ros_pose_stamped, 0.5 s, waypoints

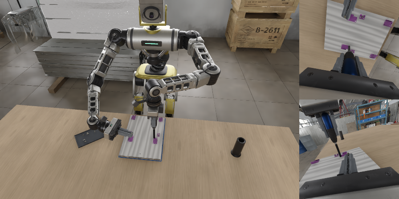R 524 -50 835, 14 98 -12, 99 -14 0, 2. L 483 67 900, 0 0 -100, -100 -4 0, 31. Base. Camera 1140 176 1590, -76 -15 -63, -17 99 -3
right_pose: {position: {x: 0.5242, y: -0.0505, z: 0.8346}, orientation: {x: -0.565, y: -0.490, z: -0.501, w: 0.436}}
right_gripper: {position: 0.0023}
left_pose: {position: {x: 0.4834, y: 0.0668, z: 0.8996}, orientation: {x: 0.721, y: -0.693, z: 0.000, w: 0.002}}
left_gripper: {position: 0.0307}
base: {forward: 0.0000, left: 0.0000, turn_left: 0.000}

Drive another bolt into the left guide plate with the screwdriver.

right_pose: {position: {x: 0.5249, y: -0.0503, z: 0.8338}, orientation: {x: -0.565, y: -0.489, z: -0.501, w: 0.436}}
right_gripper: {position: 0.0048}
left_pose: {position: {x: 0.4850, y: 0.0682, z: 0.9332}, orientation: {x: 0.721, y: -0.693, z: 0.000, w: -0.002}}
left_gripper: {position: 0.0003}
base: {forward: -0.0001, left: 0.0000, turn_left: 0.000}
